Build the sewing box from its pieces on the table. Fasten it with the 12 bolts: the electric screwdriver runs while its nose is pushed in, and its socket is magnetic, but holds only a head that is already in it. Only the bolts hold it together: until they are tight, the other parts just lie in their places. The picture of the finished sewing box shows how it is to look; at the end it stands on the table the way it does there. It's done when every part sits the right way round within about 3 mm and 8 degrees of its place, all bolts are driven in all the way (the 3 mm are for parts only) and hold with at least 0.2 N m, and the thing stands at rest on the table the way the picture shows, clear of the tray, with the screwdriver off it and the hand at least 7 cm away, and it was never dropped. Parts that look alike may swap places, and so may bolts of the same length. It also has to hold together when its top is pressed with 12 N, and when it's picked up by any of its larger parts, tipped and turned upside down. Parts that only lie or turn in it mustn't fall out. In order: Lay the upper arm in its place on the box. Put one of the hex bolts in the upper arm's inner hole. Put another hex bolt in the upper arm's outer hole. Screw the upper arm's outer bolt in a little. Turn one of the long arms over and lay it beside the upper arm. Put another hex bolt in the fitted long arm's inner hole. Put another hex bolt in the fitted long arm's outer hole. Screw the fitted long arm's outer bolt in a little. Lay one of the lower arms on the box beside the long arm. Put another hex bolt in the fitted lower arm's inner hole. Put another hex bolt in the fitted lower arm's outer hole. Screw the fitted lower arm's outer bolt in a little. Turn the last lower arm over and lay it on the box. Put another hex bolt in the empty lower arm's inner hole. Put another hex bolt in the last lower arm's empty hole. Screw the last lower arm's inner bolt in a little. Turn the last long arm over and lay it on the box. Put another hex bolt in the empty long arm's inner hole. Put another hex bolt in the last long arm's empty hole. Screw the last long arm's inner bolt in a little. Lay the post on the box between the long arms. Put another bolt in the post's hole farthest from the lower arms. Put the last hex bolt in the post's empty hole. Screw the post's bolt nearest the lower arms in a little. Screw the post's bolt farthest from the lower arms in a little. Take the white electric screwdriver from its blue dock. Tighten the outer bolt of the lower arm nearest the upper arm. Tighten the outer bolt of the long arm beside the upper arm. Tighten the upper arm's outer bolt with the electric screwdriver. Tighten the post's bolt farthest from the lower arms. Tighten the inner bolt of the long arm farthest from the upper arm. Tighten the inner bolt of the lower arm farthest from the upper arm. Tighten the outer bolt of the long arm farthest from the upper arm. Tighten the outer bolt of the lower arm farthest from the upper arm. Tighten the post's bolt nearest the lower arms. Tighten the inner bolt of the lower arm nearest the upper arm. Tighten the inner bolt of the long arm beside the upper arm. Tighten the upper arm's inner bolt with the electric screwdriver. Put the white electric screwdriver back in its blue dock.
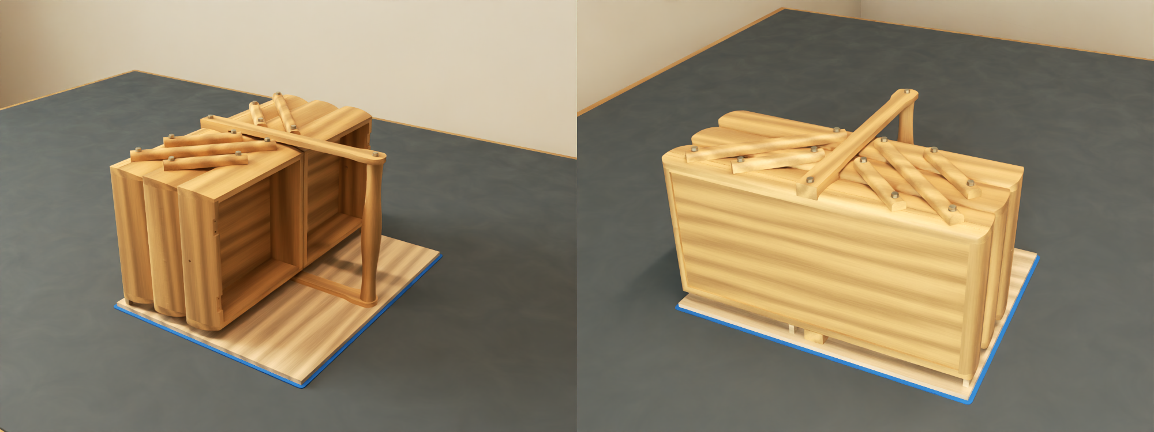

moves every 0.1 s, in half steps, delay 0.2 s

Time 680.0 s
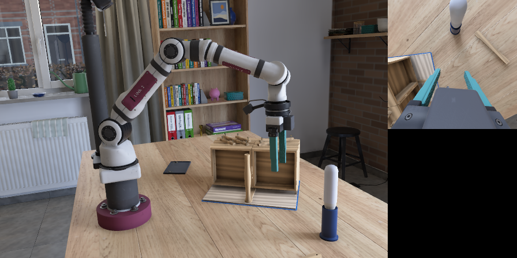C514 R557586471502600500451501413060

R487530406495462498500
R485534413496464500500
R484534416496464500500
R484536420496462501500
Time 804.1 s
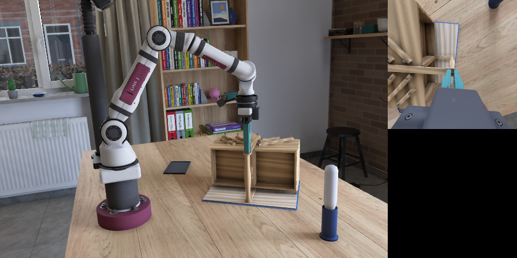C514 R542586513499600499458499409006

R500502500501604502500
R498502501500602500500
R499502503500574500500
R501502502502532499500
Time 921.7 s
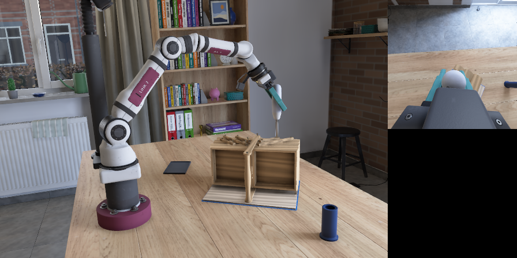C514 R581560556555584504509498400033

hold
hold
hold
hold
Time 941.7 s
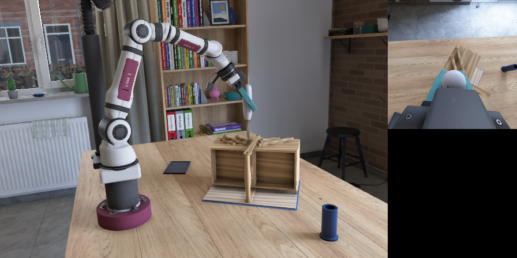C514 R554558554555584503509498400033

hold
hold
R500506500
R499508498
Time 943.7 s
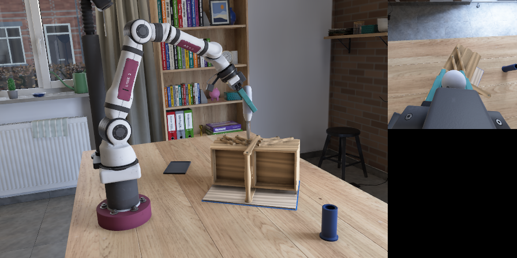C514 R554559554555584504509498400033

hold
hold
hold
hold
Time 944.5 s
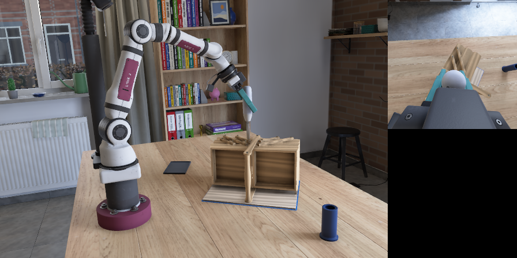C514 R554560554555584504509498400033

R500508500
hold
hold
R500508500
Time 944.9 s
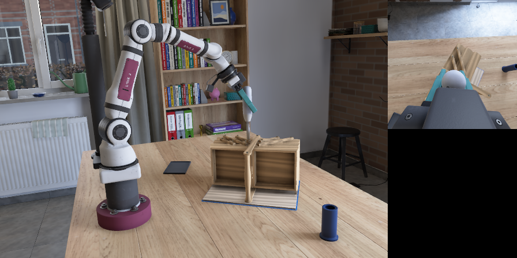C514 R554560554555584504509498400033

hold
hold
hold
hold
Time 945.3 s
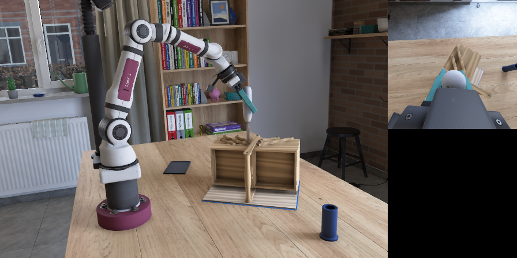C514 R554560554555584504509498400033

R500508500
hold
hold
hold
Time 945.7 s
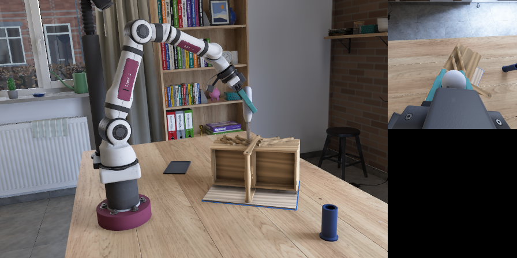C514 R554560554555584503509498400033

hold
hold
R500510500
hold
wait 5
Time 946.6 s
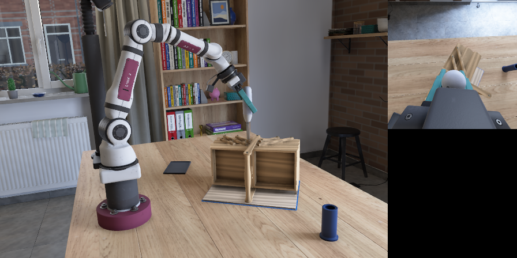C514 R554560554555584504509498400033

hold
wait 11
R500504500
R500492500
R501482502
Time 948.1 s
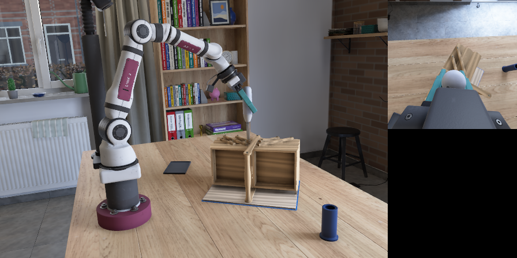C514 R554560554555584504509498400033

R501480502
R496474491
R487480466
R481488452
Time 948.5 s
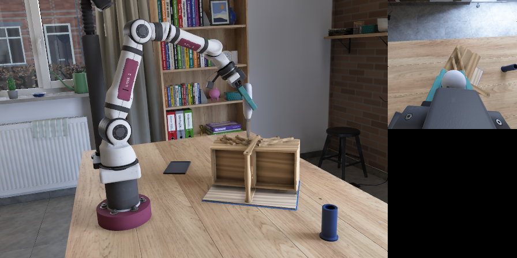C514 R554557554554584504509499400033

R480498450
R485506461
R492508480
R497504493
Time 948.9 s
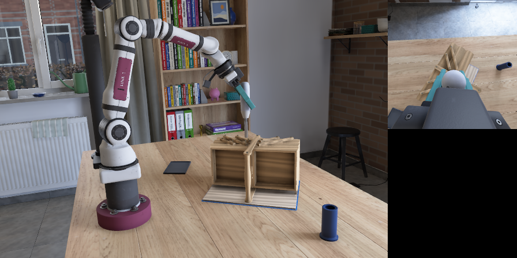C514 R551555545555584504509499400033

R499500498
hold
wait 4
R500502500
R499504498
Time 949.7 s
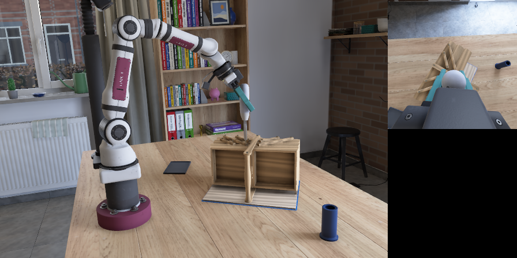C514 R550556543554584504509499400033

R498504501
R498504501
R500508500
R502510499
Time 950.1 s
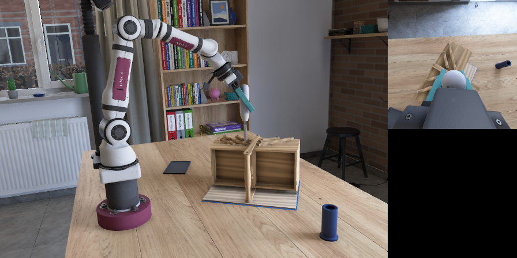C514 R550557543555584504509498400033

hold
R502506499
R503506501
hold
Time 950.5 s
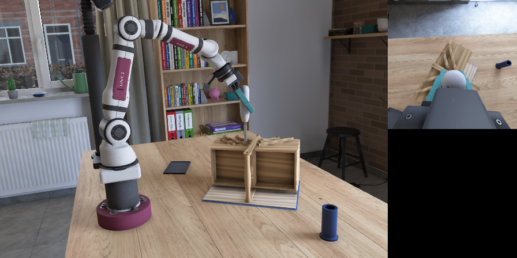C514 R550558543554584504509499400033

R503506501
hold
hold
R500508500
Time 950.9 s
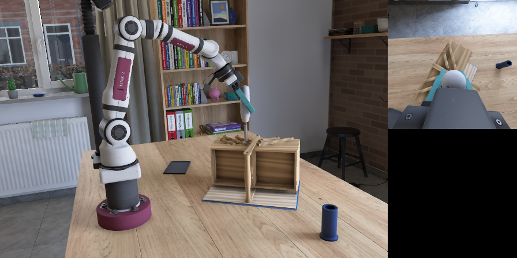C514 R551558543554584504509499400033

hold
hold
R500506500
hold
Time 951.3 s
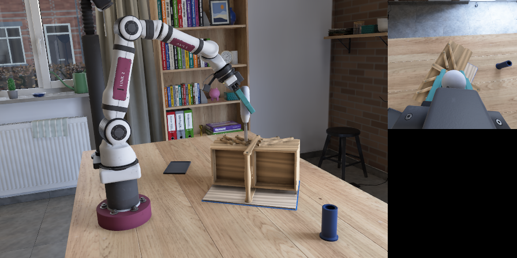C514 R551558543555584504509498400033

hold
hold
hold
R500506500
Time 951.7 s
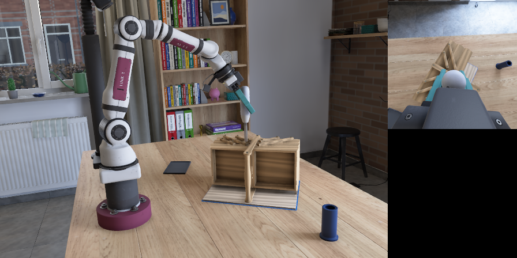C514 R551558543555584504509498400033

R500508500
R500510500
hold
R500508500
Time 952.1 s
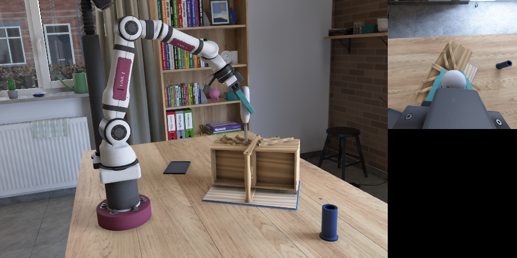C514 R551559543555584504509498400033

R502508499
hold
R502508499
R500508500
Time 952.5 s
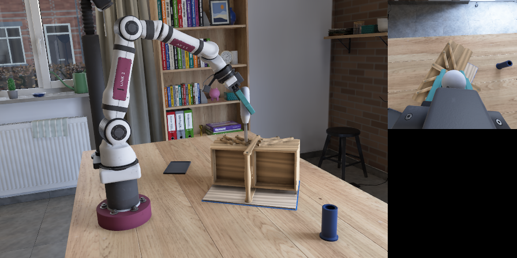C514 R551559543554584504509499400033

hold
hold
hold
hold
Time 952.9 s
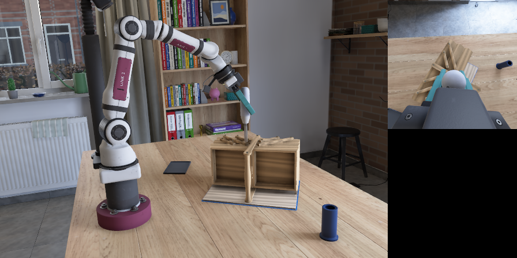C514 R551559543554584504509498400033

hold
R500508500
hold
R502508499
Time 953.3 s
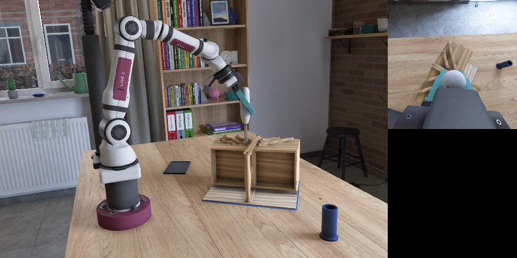C514 R551559543554584504509498400033

hold
R500508500
hold
hold
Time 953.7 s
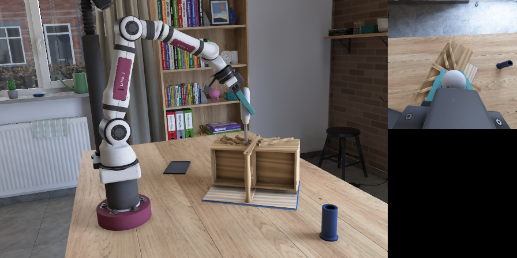C514 R551560543554584504509499400033

hold
hold
hold
hold
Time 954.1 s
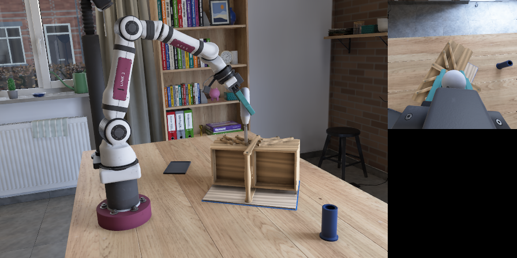C514 R551560543555584504509498400033

R499508498
hold
R500508500
hold
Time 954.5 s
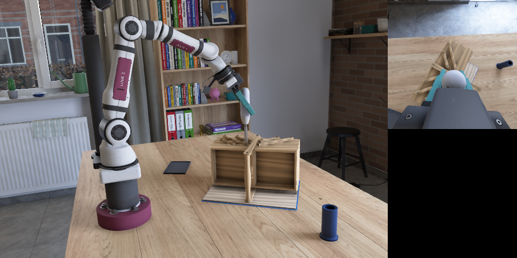C514 R550560543555584504509499400033

R501508502
hold
R500508500
hold
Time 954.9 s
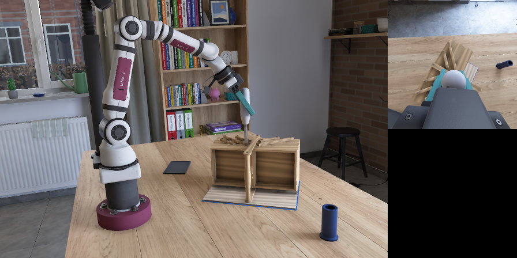C514 R551560543555584503509498400033

hold
R500508500
hold
R502510499
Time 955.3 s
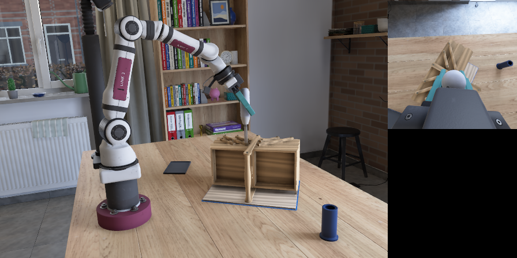C514 R551560543555584504509498400033

hold
R500510500
hold
hold
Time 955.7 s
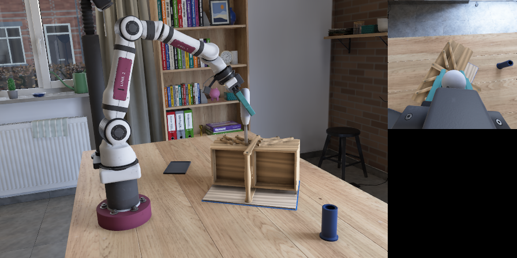C514 R551560543554584504509499400033

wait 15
R500504500
R500494500
R498484501
R498480501
R489474504
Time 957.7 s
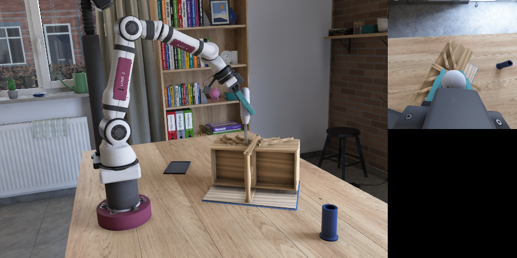C514 R551559543555584504509498400033

R469478514
R452486521
R447498523
R458506519
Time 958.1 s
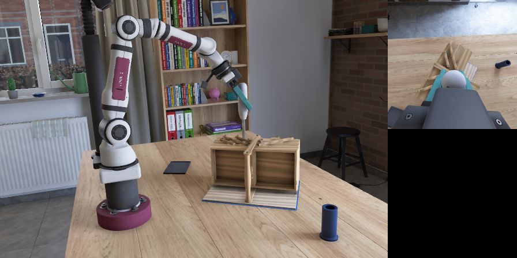C514 R548555544555584504509499400033

R478510511
hold
R500502500
R500500500
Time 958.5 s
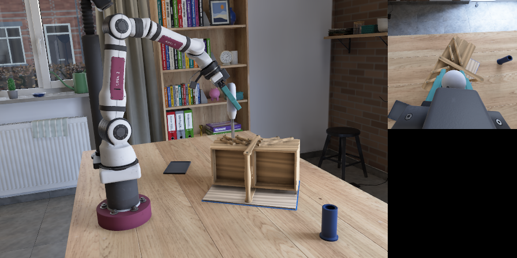C514 R539556548555584503509498400033

hold
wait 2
R499500498
R499502498
R501502497
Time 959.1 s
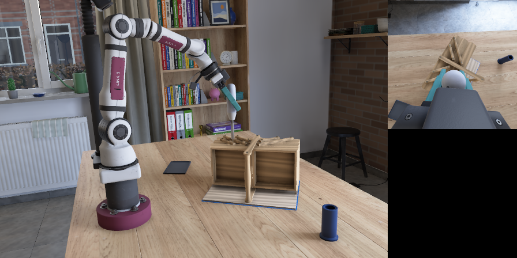C514 R539556548555584504509499400033

R501502497
R499504498
R499508498
R499510498
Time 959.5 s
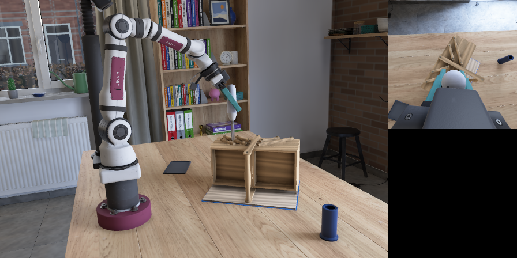C514 R540557548554584504509499400033

R499510498
R499510498
hold
R500506500
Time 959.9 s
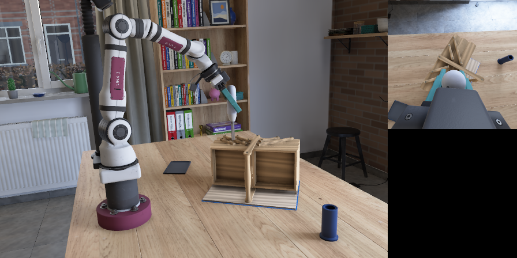C514 R540558547555584504509498400033

R501508497
hold
hold
hold
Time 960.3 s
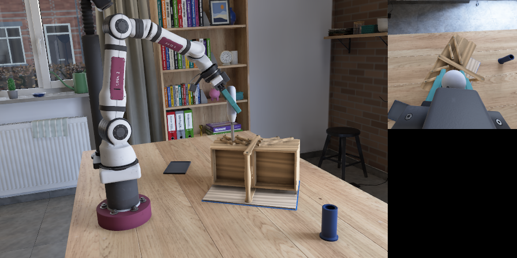C514 R539558547554584504509499400033

hold
hold
hold
hold
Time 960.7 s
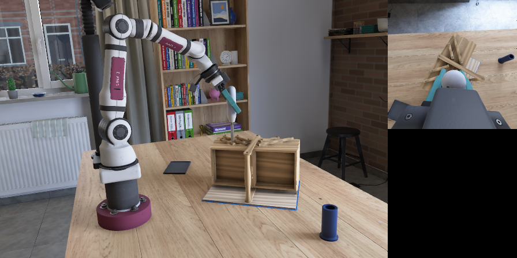C514 R539558547554584504509499400033

hold
hold
hold
hold
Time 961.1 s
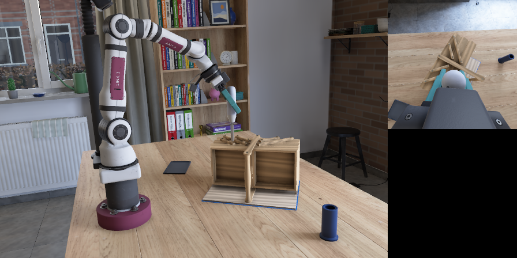C514 R539558547554584504509499400033

R500506500
R500508500
hold
hold
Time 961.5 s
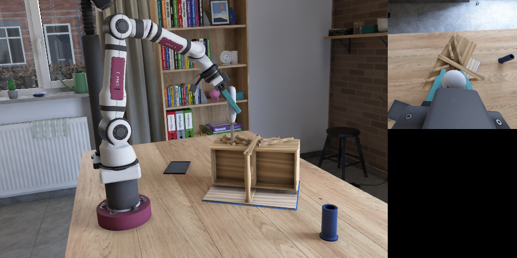C514 R539559547554584504509499400033

R502506499
hold
hold
R502508499
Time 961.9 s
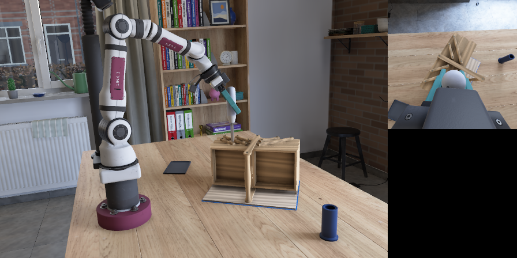C514 R539559547554584504509499400033

hold
hold
hold
hold
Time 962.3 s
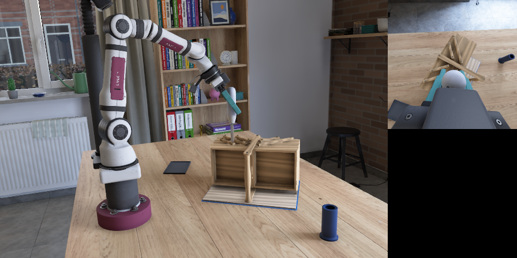C514 R539559547554584504509499400033

hold
hold
hold
hold
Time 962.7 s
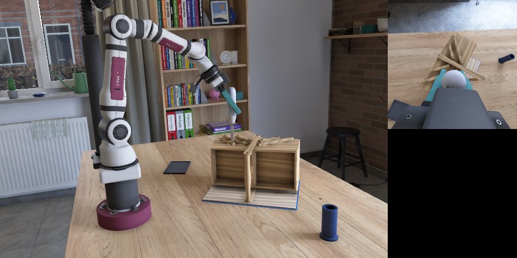C514 R539559547554584504509499400033

R501506497
hold
R502506499
R502506499
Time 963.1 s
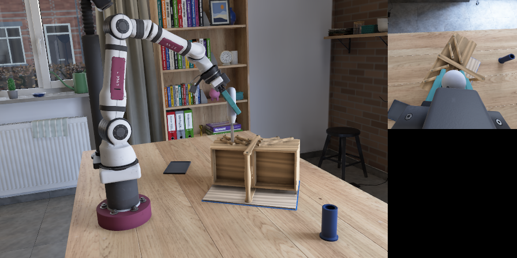C514 R539559547554584504509499400033

hold
R501508497
hold
R501508497
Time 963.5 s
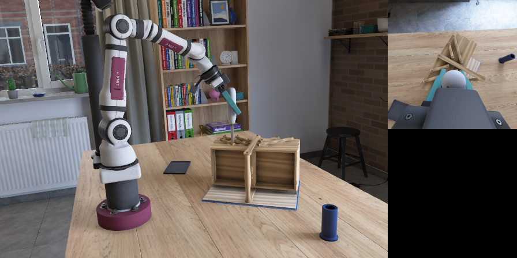C514 R539559547554584504509499400033

hold
hold
hold
hold
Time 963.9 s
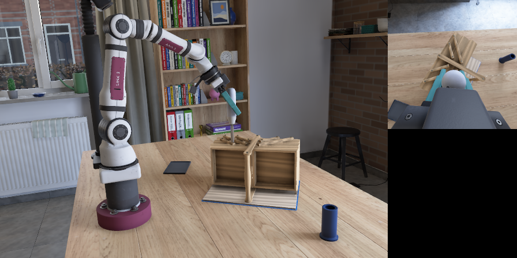C514 R539560547554584504509499400033

hold
hold
R499508498
hold
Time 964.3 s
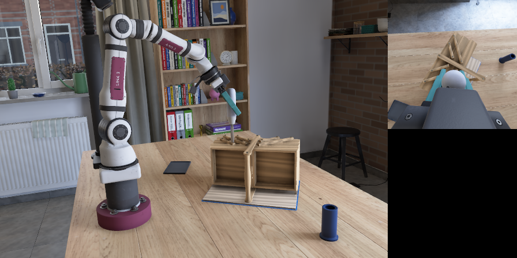C514 R539560547554584504509499400033

hold
hold
hold
hold
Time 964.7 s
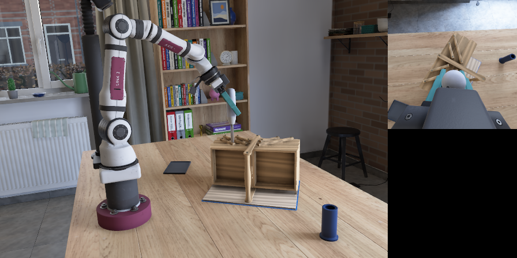C514 R539560547555584504509499400033

R501508497
hold
R501508497
hold
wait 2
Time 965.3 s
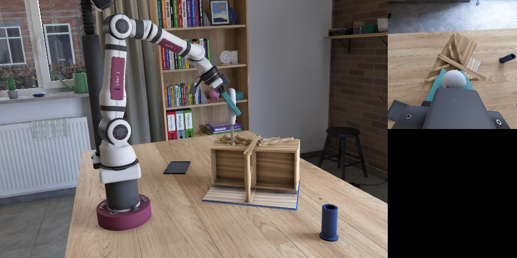C514 R539560547554584504509499400033

hold
hold
hold
hold
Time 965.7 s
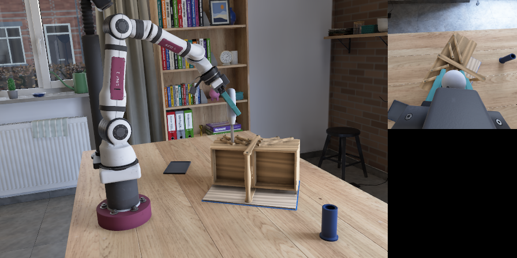C514 R539560547554584504509499400033

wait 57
R502504499
R500494500
R500484500
R499478498
